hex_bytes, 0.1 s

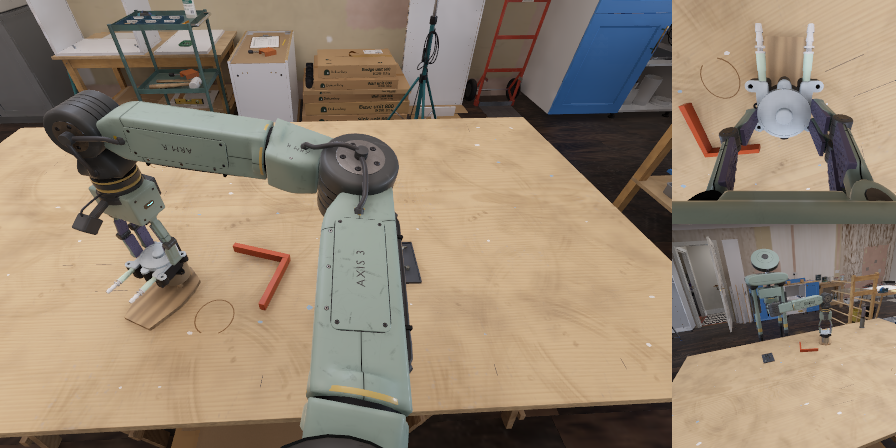R -329 447 409, 0 100 0, -93 0 38, 65. Base. Camera 554, 0 68 73, 100 0 0

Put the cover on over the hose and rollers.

80080080080280E800562800800800
